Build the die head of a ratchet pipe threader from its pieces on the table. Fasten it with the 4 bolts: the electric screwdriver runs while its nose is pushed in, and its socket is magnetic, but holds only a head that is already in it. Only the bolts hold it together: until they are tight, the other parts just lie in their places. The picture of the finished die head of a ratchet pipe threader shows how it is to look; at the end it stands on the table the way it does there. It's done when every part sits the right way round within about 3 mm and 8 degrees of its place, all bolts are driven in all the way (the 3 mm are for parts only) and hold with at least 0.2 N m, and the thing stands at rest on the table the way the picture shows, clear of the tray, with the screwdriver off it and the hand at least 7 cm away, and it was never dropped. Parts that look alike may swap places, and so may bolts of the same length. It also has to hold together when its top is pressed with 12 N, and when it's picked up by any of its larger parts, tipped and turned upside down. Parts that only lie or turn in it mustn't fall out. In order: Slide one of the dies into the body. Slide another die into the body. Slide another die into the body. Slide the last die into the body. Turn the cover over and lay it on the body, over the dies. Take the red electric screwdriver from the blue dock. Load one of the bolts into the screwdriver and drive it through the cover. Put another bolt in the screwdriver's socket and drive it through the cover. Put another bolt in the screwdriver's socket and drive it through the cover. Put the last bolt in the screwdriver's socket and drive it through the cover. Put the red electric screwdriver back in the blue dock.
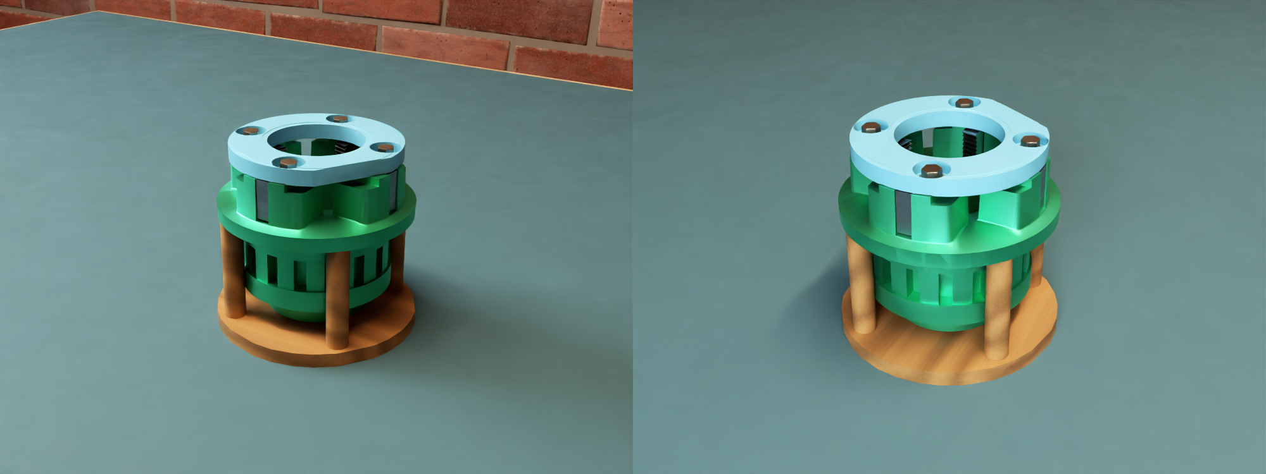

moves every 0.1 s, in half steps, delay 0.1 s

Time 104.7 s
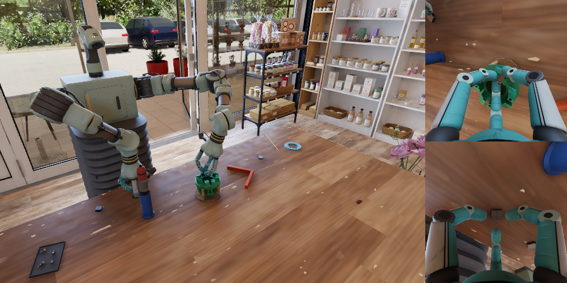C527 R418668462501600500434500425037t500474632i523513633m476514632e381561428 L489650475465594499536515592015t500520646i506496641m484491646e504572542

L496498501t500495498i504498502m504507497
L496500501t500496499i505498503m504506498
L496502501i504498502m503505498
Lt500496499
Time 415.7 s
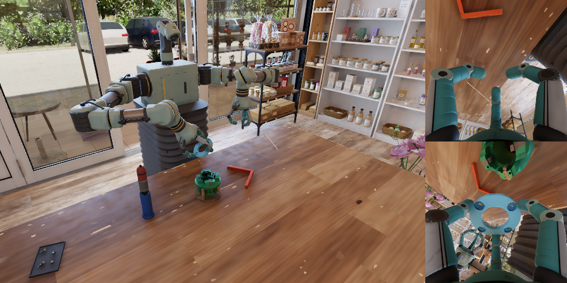C527 R488627482551580532428520566083t500448646i543524646m458524646e386583461 L534625539500600500400500493039t500527632i524486633m476486633e576578594

R510506484460458506500
R510506484462458508500
R510506484462458508500
R510504484465456507500
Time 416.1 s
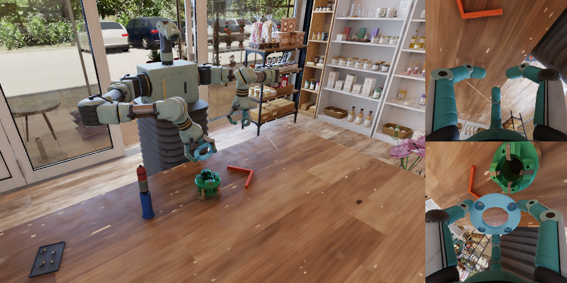C527 R490629478540589524412530538083t500448646i542524646m458524646e395578460 L534625539500600500400500493039t500527632i524486633m476486633e576578594

R508504486466454509500
R508506486469454512500
R510506484470454513500
R510506484470454513500
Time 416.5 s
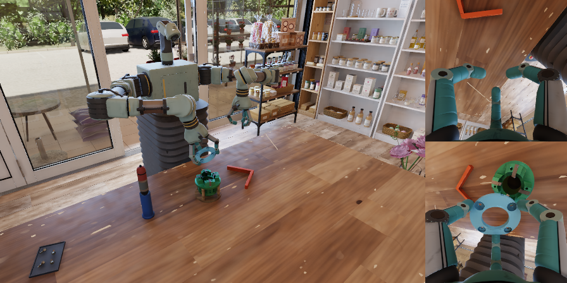C527 R491631475529595514404528505083t500448646i542524646m458524646e403572460 L534625539500600500400500493039t500527632i524486633m476486633e576578594

R510508484472454514500
R508508486473452516500
R507508484476452519500
R507508484476452519500
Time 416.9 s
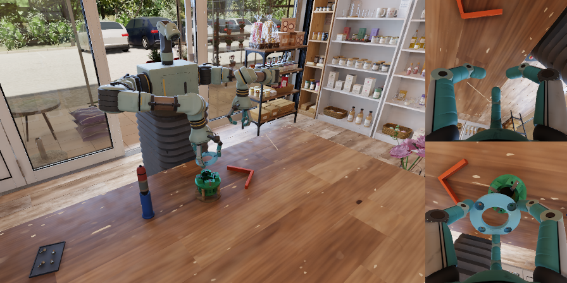C527 R493634471516599504406517472083t500448646i542524646m458524646e412566462 L535625539500600500400500493039t500527632i524486633m476486633e576578594

R507508484479452519500m526487494
R510508484480452520500
R508510486483456520500
R506512489486464517500
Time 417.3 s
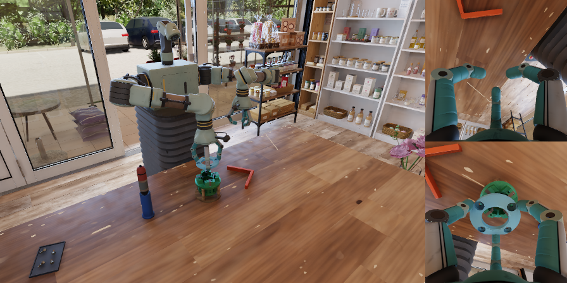C527 R494636468504600494418500443083t500448646i542524646m457524646e422562464 L535625539500600500400500493039t500527632i524486633m476486633e576578594

R501518493492474511500
R500522497494484506500
R499526499
R499526501
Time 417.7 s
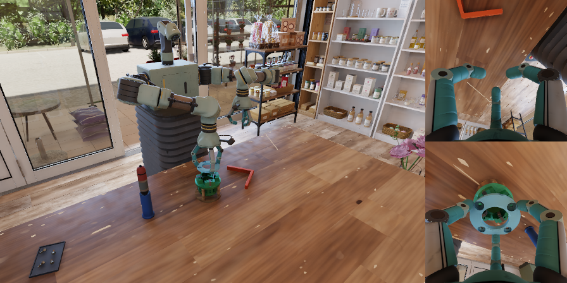C527 R495640466498599489428491431083t500448646i542524646m457524646e428561466 L535625539500600500400500493039t500527632i524486633m476486633e576578594

R499520501
R499512501
hold
hold
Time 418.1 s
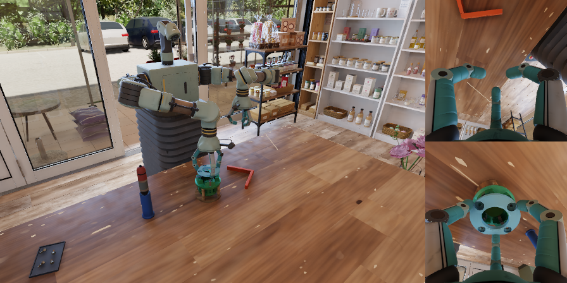C527 R495644466498599489428491431083t500448646i542524646m457524646e429564466 L535625539500600500400500493039t500527632i524486633m476486633e576578594

R496496501
hold
hold
hold
hold
hold
hold
hold
hold
hold
hold
hold
hold
Ri474487494
hold
hold
hold
Ri473487493
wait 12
Rt499516499
Rt499516499
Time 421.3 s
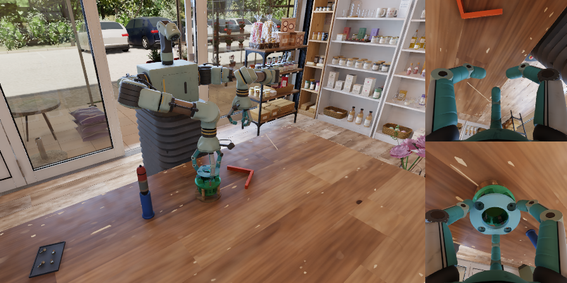C527 R495644466498599489428491431083t500448646i542524646m457524646e429564466 L535625539500600500400500493039t500527632i524486633m476486633e576578594

Ri474487493
Rt499518498i473486493m528487493
Rt499519498i472486492m529487493
Ri471486492
Rm529486493
hold
Rt499518498m528486493
Rt499518498
Rt499518498i472486493
Rt499518498
Rt499518498
Rt499518498
Rt499518498
Rt499518498
Rt499518498
Rt499518498
Rt499518498
Rt499518498
Rt499518498
Rt499518498
Rt499518498
Rt499518498
Rt499518498
Rt499518498
Rt499518498
Rt499518498
Rt499518498
Rt499518498
Rt499518498
Rt499518498
Rt499518498
Rt499518498
Rt499518498
Rt499518498
Rt499518498
Rt499518498
Rt499518498
Rt499518498i473486493
Rt499518498
Rt499518498
Rt499518498
Rt499518498
Rt499518498
Rt499518498
Rt499518498
Rt499518498
Rt499518498
Rt499518498m528485493
Rt499518498
Rt499518498
Rt499518498
Rt499518498
R499498501t499518498
R496502501t499518498
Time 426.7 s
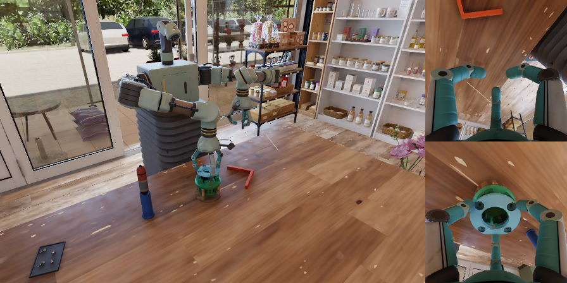C527 R495644466498599489428491431083t500448647i542524646m457523646e429564466 L535625539500600500400500493039t500527632i524486633m476486633e576578594

R496506501499498501500t499518498
R494508503t499518498
R496506501t499518498
R496504501t499518498m529486493
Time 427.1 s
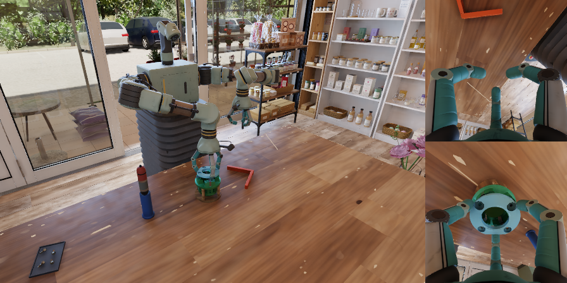C527 R495646466497599488429490430083t500448647i542524646m457523646e429565466 L535625539500600500400500493039t500527632i524486633m476486633e576578594

R497502500t499518498
Rt499518498
R499498501t499518498
R499498501t499518498
R499500501499502499500t499518498
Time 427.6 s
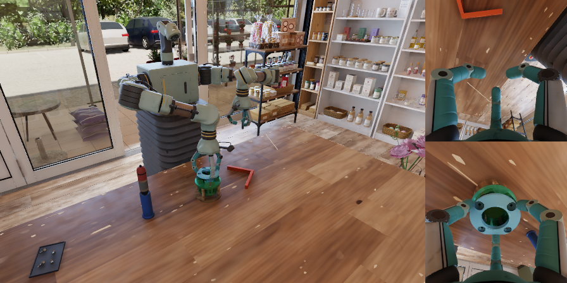C527 R494647466497599488429490430083t500448647i542524646m458524646e429565466 L535625539500600500400500493039t500527632i524486633m476486633e576578594

R497500500t499518498i473487493
R496500499501504499500t499518498
R497502497504504499500t499518498m528485493
R497502497506502500500t499518498
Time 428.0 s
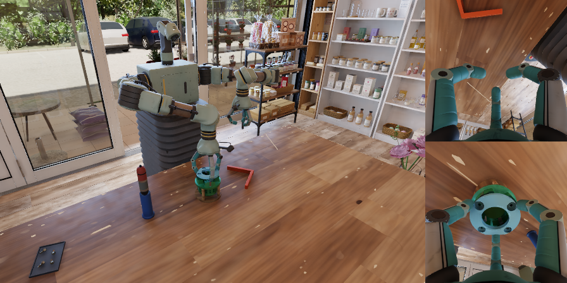C527 R494647466498599489428491432083t500448647i542524646m458524646e429566466 L535625539500600500400500493039t500527632i524486633m476486633e576578594

R497502497506500500500t499518498
R497500497506500500500t499518498
R497500500504498499500t499518498
R499500501501496499500t499518498
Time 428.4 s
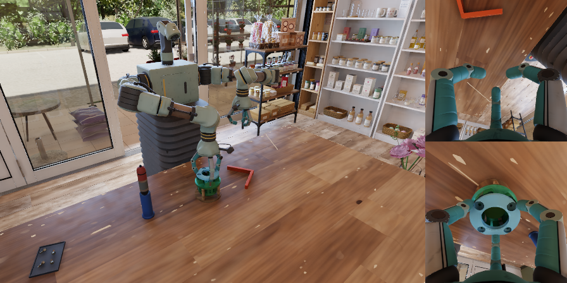C527 R494647465498600494427494432083t500448647i542524646m457523646e428567465 L535625539500600500400500493039t500527632i524486633m476486633e576578594

R501500504501494499500t499518498
R501498504500494500500t499518498
R501498504t499518498
R500498506503498500500t499517498
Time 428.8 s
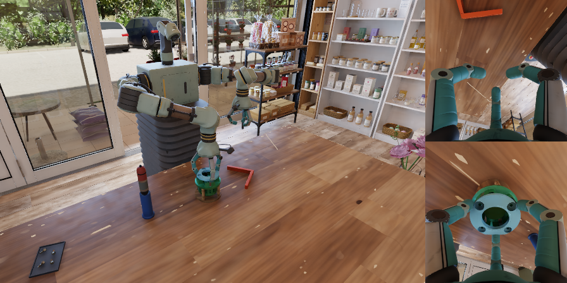C527 R494648466498600495430495429083t500448647i543524646m458524646e428568465 L534625539500600500400500493039t500527632i524486633m476486633e576578594

R499498504t499517498
R497500503504500499500t499517498
R496498501503502500500t499517498
R496498501501504499500t499517498
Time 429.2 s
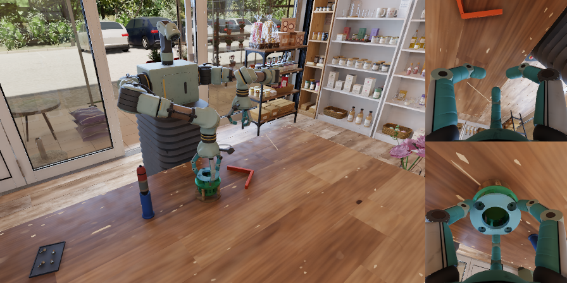C527 R495648466498600497430496428083t500449647i543524646m458524646e428568465 L535625539500600500400500493039t500527632i524486633m476486633e576578594

R494498500501506499500t499517498
R496498499501506499500t499517498
R497500500t499517498
R499500499503502500500t499517498m528484493
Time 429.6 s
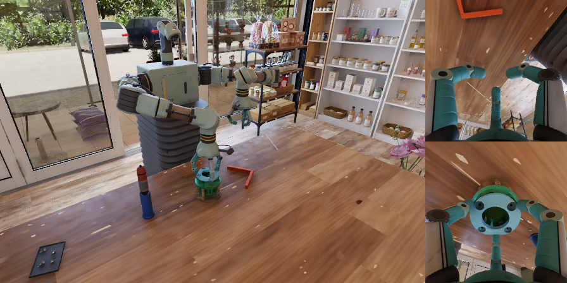C527 R494648465498600498428497431083t500448647i543524646m458524646e427568465 L535625539500600500400500493039t500527632i524486633m476486633e576578594

R500500500t499517498
R500500500503498500500t499517498i473487493
R500500503501496499500t499517498
Rt499517498
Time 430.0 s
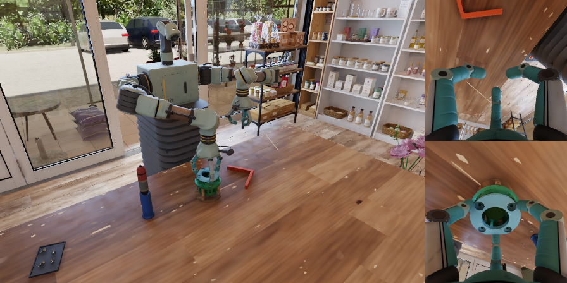C527 R494649465498600500428499430083t500448647i542524646m458524646e427569465 L534625539500600500400500493039t500527632i524486633m476486633e576578594

Rt499517498m527485493
Rt499517498
Rt499517498
Rt499517498
Rt499517498
Rt499517498
Rt499517498
Rt499517498
Rt499517498
Rt499517498
Rt499517498
Rt499517498m527486494
Rt499517498
Rt499517498i474487494
Rt499517498m528485493
Rt499517498
Rt499516498
Rt499516498m528486493
Rt499517498
Rt499516498
Rt499516498
Rt499516498i474486494m527486493
Rt499516498
Rt499516498
Rt499516498m528486493
Rt499516498i475486494
Rt499516498m527486493
Rt499516498
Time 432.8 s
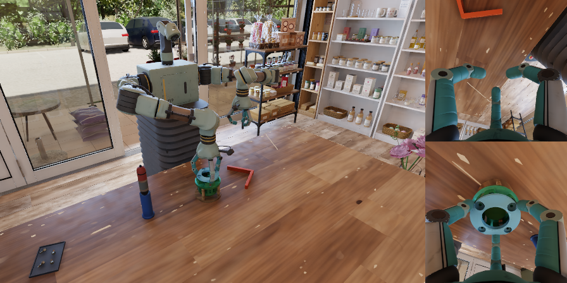C527 R494649465499600500429499430083t500449647i542524646m457524646e427569465 L534625539500600500400500493039t500527632i524486633m476486633e576578594

Rt499516498m528486493
Rt499516498
Rt499516498
Rt499516498i475487494
Rt499516498
Rt499516498
Rt499516498
Rt499516498
Rt499516498m527486493
Rt499516498
Rt499516498
Rt499516498m528486493
Rt499516498
Rt499516498m527486493
Rt499516498
Rt499516498
Rt499516498
Rt499516498
Rt499516498
Rt499516498
Rt499516498
Rt499516498
Rt499516498m528486493
Rt499516498
Rt499516498m527486493
Rt499516498
Rt499516498
Rt499516498m528486493
Rt499516498
Rt499516498m527486493
Rt499516498
Rt499516498
Rt499516498m528486493
Rt499516498
Rt499516498
Rt499516498m527486493
Rt499516498
Rt499516498
Rt499516498m528486493
Rt499516498
Rt499516498
Rt499516498i476487494m527486493
Rt499516498
Rt499516498m528486493
Rt499516498
Rt499516498
Rt499516498
Rt499516498
Rt499516498
Rt499516498
Rt499516498
Rt499516498
Rt499516498
Rt499516498
Rt499516498
Rt499516498m527486493
Rt499516498
R500500503t499513499i479489496m524488495
Rt499506500i491495499m510495499
Rt500499500i501500500m499500500
Rt500498500i501501500m499501500
Rt500497500i502501500m498501500
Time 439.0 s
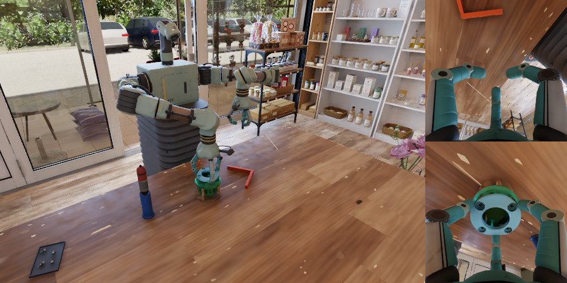C527 R495649465499600500429499430086t500448647i544525646m456525646e427569465 L534625539500600500400500493039t500527632i524486633m476486633e576578594

Rt500496500i503501500m497501500
Rt500493500i508504500m492504500
Rm493504500
Ri505503500
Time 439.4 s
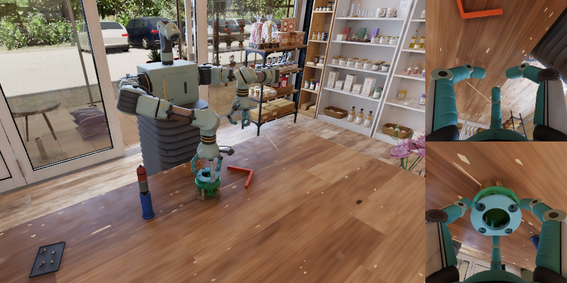C527 R495649466499600500429499429098t500442647i549528646m450528647e428569465 L535625539500600500400500493039t500527632i524486633m476486633e576578594

Rm499501500
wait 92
R497494500
R496488501
R494474503
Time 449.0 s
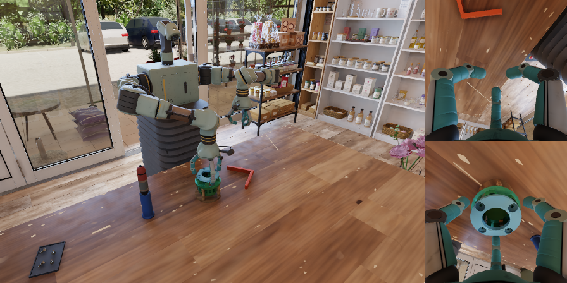C527 R495649466499600500429499429104t500440647i552530646m448530646e427569465 L535625539500600500400500493039t500527632i524486633m476486633e576578594

R492462506
R482446510
R469436517
R452428526
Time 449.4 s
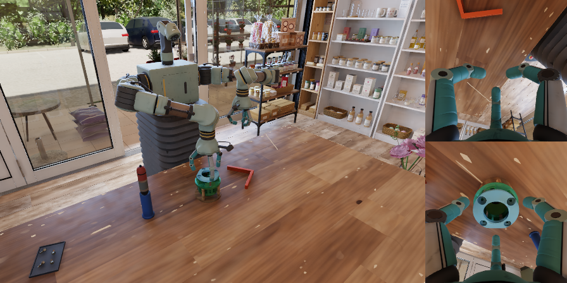C527 R493643466499600500429499429104t500440647i552530646m448530646e426565465 L535625539500600500400500493039t500527632i524486633m476486633e576578594

R440424530
R430424535
R427426535
R427430535
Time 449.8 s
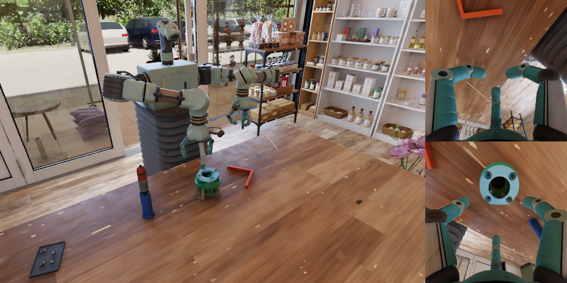C527 R484630471499600499429499430104t500440647i552530646m448530646e415556464 L535625539500600500400500493039t500527632i524486633m476486633e576578594

R428432533
R431432533
R431432533
R435436532
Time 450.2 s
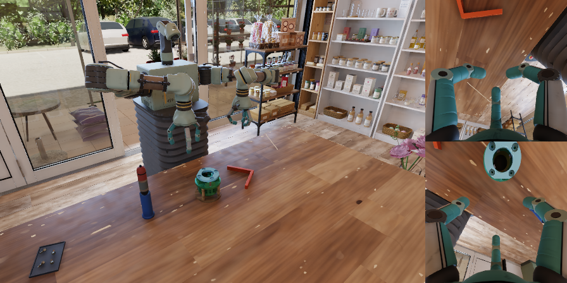C527 R471617477499600499429499430104t500440647i552530646m448530646e402549465 L534625539500600500400500493039t500527632i524486633m476486633e576578594

R440446528500500500500
R455460520
R469472515
R483484509
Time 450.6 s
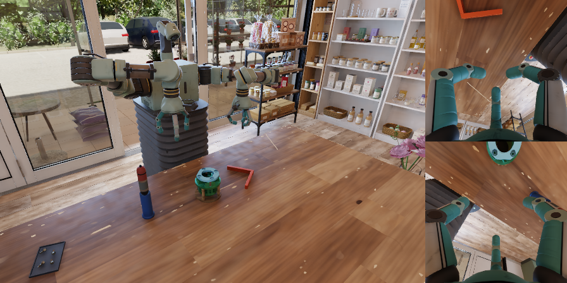C527 R460607482500600499429499430104t500440647i552530646m448530646e391544468 L534625539500600500400500493039t500527632i524486633m476486633e576578594

hold
hold
hold
hold
hold
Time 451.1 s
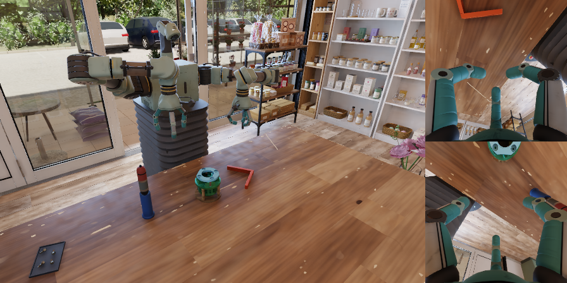C527 R458606483499600499429499430104t500440647i552530646m448530646e389543468 L534625539500600500400500493039t500527632i524486633m476486633e576578594

B500497500
B500487500
B500473500
B499459500
B499448500
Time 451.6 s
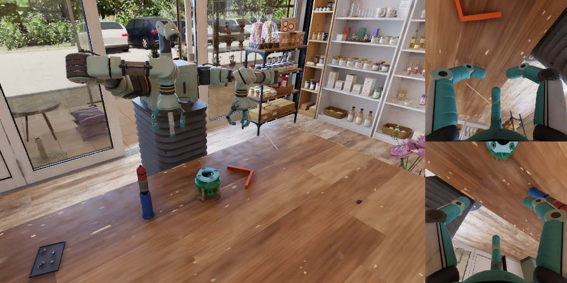C527 R455605481499600499429498430104t500440647i552530646m448530646e385543465 L532626537500600499400499493039t500527632i524486633m476486633e572578591

B499441500
B500438500
B499439500
B499443500
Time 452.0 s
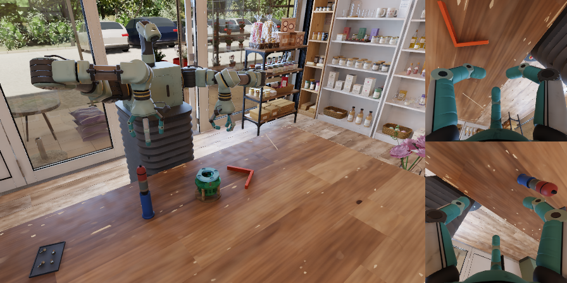C527 R434606466500600499429499430104t500440647i552530646m448530646e366543452 L511625522501600500400501493039t500527632i524486633m476486633e553578577

B499452500
B500463500
B500477499
hold
